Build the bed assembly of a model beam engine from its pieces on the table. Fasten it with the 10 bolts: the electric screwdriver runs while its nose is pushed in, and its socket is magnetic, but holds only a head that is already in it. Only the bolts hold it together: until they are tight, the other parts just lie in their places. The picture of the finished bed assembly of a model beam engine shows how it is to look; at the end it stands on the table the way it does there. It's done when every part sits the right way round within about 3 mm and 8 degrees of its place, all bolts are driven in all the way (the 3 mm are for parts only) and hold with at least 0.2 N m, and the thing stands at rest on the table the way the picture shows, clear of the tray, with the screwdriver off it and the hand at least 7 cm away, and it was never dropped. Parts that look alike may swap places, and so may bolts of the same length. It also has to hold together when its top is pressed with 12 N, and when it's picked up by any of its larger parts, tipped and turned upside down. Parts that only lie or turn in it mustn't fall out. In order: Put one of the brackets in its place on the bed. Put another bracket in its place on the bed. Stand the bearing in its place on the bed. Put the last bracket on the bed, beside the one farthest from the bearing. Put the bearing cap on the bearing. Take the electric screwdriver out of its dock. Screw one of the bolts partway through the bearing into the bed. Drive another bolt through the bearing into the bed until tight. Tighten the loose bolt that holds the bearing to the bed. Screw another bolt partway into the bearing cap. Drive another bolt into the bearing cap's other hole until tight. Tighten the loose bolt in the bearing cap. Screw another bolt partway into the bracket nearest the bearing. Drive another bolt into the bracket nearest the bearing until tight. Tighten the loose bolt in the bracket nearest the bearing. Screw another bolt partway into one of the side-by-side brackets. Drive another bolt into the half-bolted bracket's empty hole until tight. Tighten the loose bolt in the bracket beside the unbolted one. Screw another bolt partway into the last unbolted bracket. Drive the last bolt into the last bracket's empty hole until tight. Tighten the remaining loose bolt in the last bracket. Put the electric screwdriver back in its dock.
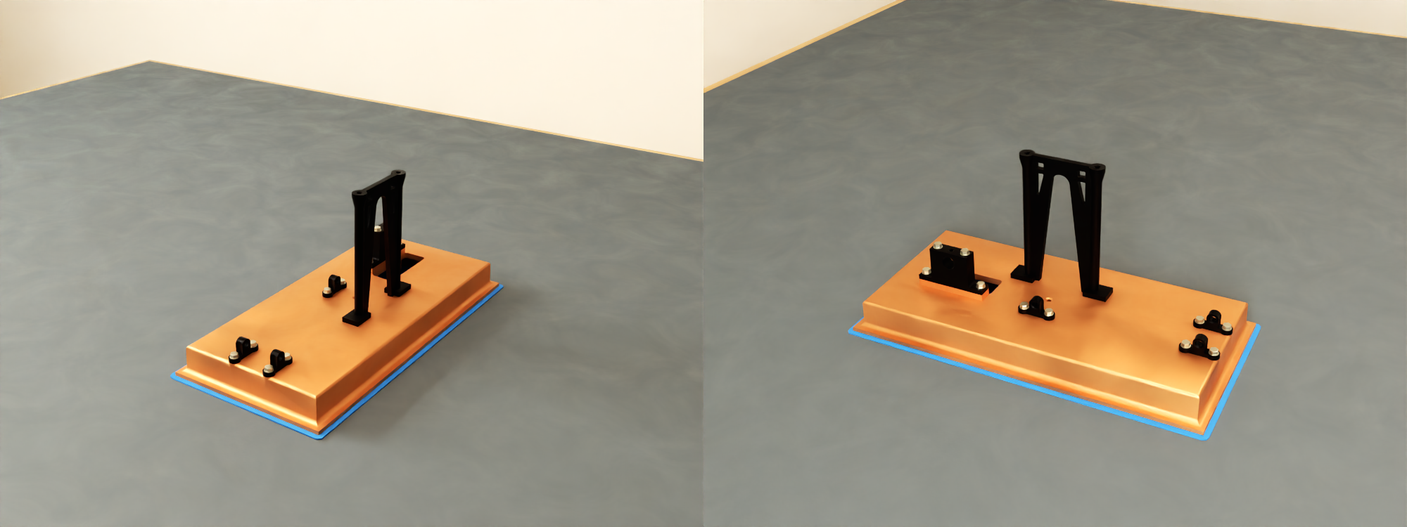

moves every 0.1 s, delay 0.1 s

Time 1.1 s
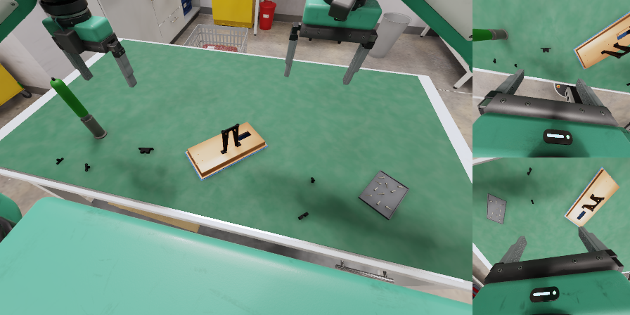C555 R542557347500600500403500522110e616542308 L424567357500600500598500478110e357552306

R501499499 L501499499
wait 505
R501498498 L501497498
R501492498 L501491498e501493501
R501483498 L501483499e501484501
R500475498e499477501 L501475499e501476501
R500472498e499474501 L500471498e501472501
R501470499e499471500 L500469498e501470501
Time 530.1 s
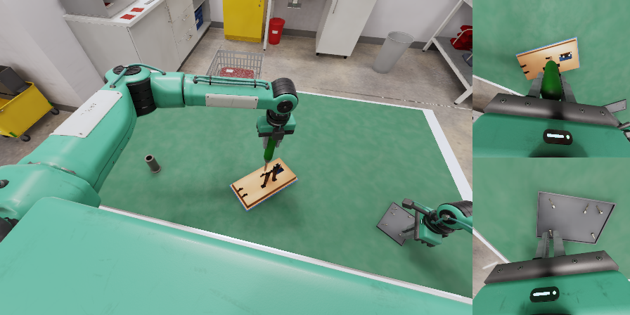C555 R654684299500600500549500587010e661568228 L530633361500600503599499513033e437569351

hold
hold
hold
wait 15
R499500499
R499502499
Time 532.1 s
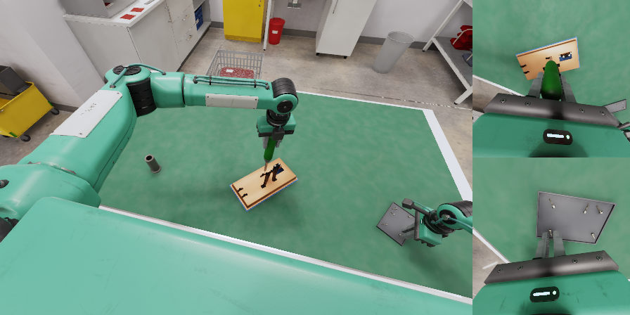C555 R654684299500600500549500587010e661568228 L530633361500600503599499513033e437569351

R498502499500500499500
R498502499
R499502499
R499502499
R498503499
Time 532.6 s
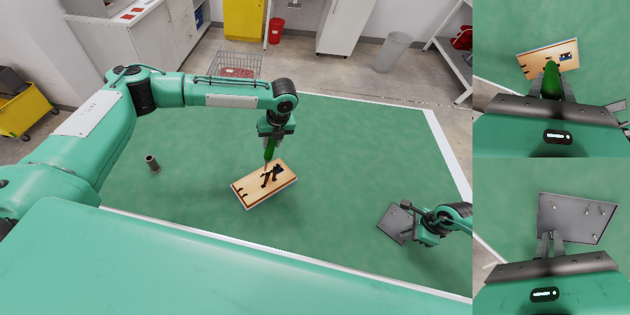C555 R654686299500600500549500587010e660569228 L530633361500600503599499513033e437569351

R498503499
R499503500
R499501500
R498500499
R498500499
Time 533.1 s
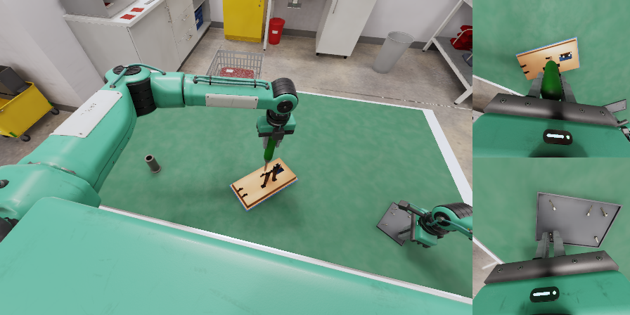C555 R654688299500600500549500587010e660570229 L530633361500600503599499513033e437569351

hold
R499500499
hold
R499500499
hold
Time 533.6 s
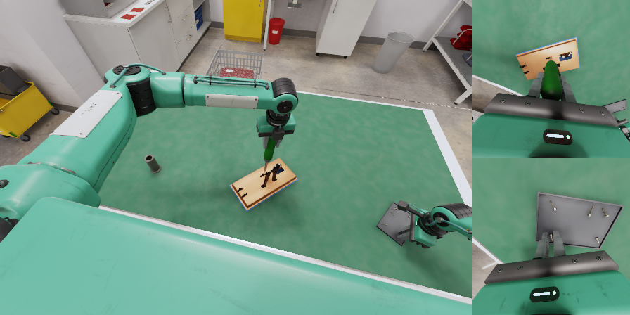C555 R654689299500600500549500587010e660571230 L530633361500600503599499513033e437569351

R499500499
hold
R499499499
hold
hold
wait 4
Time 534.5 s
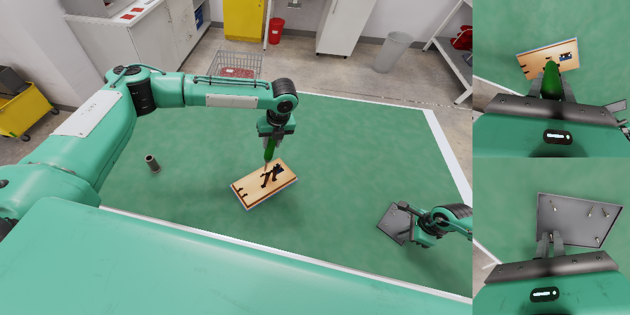C555 R654689299500600500549500587010e660571230 L530633361500600503599499513033e437569351

hold
R499499499500500500490
hold
hold
hold
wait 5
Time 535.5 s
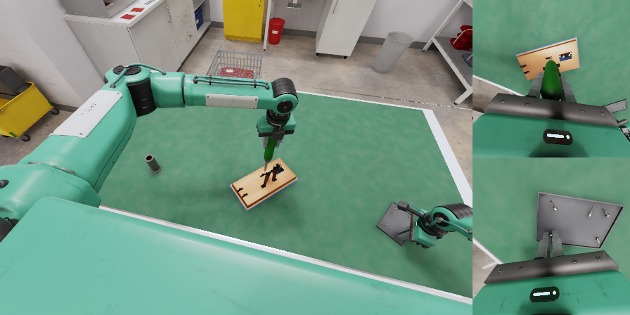C555 R654689299500600500549500587006e660571230 L530633361500600503599499513033e437569351

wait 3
R499498501
R498498502
R498498503
R498498503
R497498503
R496499502
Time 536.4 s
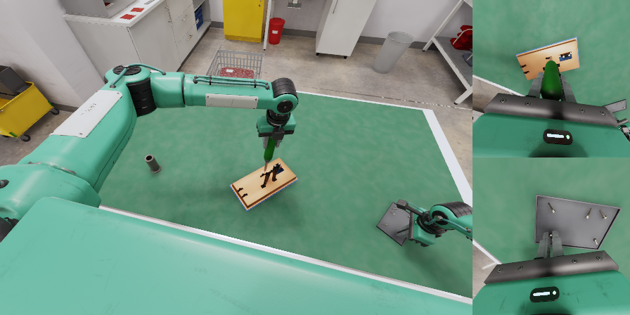C555 R653689300500600500549500587006e660571231 L530633361500600503599499513033e437569351

R497499502
R498499501500500500514
R499499500500500500504
hold
R500498498
